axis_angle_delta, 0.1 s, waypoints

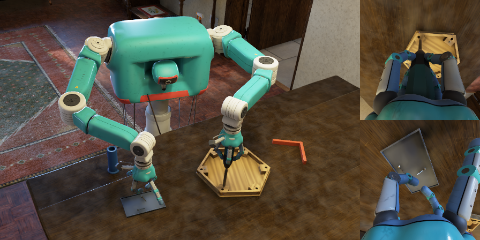R 526 -184 56, 0 1 -100, -43 90 0, 11, tips 0 -12 111, 96 0 109, 0 12 111, -96 0 108. L 560 120 178, 0 2 -100, -40 -92 -1, 26, tips 0 20 121, 19 0 122, 0 -20 122, -20 0 122. Base. Camera 1527 -386 1104, -77 25 -58, 28 96 4

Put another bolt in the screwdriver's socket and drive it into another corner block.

right position: 0.0 0.0 0.0; rotation: 0.40 -0.91 0.15 0.3; gripper: 1.1; thumb: 0.0 0.0 0.0; index: 0.0 0.0 0.0; middle: 0.0 0.0 0.0; ring: 0.0 0.0 0.0
left position: 0.0 0.0 -0.8; rotation: -0.98 -0.17 0.10 0.3; gripper: 1.2; thumb: 0.0 -2.9 -1.9; index: -4.0 -0.3 -3.4; middle: 0.0 4.1 -3.5; ring: 4.1 -0.3 -3.5
base: 0.0 0.0 0.0
